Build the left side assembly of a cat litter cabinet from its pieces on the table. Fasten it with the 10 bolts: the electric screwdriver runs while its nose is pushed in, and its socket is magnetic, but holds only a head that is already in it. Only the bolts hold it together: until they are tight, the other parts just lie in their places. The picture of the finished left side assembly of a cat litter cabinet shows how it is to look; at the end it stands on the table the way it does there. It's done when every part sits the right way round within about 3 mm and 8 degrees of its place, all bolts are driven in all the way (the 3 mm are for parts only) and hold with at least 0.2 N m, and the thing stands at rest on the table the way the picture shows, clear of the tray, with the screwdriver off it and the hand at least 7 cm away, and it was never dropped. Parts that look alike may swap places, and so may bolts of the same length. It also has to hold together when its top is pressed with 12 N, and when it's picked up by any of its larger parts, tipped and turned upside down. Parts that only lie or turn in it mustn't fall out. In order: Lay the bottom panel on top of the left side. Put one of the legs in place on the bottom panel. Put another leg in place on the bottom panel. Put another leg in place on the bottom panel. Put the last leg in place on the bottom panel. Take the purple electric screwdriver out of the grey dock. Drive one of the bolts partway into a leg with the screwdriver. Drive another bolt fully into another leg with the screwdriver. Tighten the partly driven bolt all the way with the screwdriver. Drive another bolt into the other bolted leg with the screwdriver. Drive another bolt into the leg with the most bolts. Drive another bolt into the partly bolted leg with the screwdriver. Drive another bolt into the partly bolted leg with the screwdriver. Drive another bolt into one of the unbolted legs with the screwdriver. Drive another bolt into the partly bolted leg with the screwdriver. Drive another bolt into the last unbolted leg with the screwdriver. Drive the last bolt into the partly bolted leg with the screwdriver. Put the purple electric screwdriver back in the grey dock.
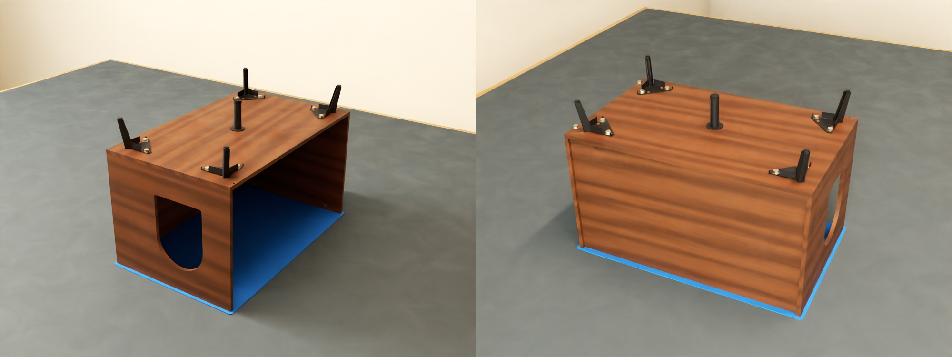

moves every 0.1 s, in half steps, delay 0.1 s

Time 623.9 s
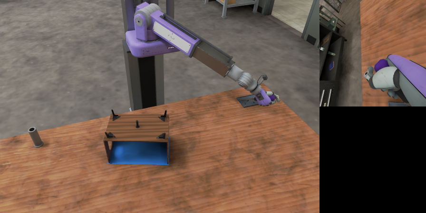C539 R662735549585534541514559421000t537565602i519531573m505529574r492526569l480527569e593695566

R492498504
R492498506i500500489
R492498508500498500500
R494496508m501500498
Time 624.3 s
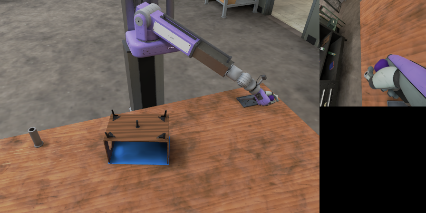C539 R661735550584534541514559421000t537565602i519532573m505529574r492526569l480527569e592695567

R494496506t497504497
R494496504
R494496502i501499490
hold
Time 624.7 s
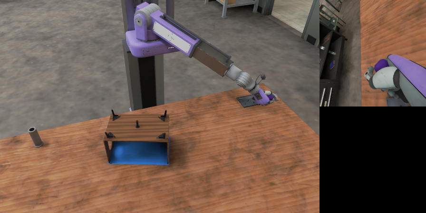C539 R660735551584534542515560421000t536566601i519532573m506529574r492526569l480527569e591695567

Rm500500499
hold
Rm499501499
Rt498504499
hold
hold
Rt498504498m500500499r500503484
hold
hold
hold
Rm500499499
Rt498504497
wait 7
Rm501500498
hold
hold
Ri502498490
R498496502m500500499
R498496504
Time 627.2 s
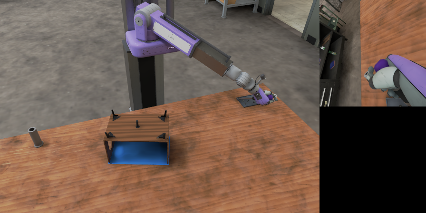C539 R660735551584534542515560421000t536565601i519531574m506529574r492526569l480527569e591695567

R498496504
R496498504
hold
R496500502i501499489
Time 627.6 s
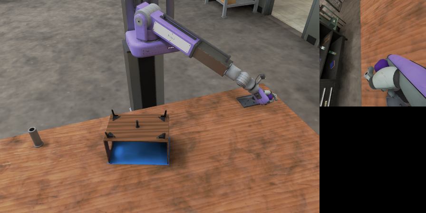C539 R660735552584534542515559421000t536565601i520531574m506529574r492526569l480527569e591695568

R498504500502500502500
R498508500504500506500m499500499
R500510500504500506500t499504498i500499489
R500508500504500506500
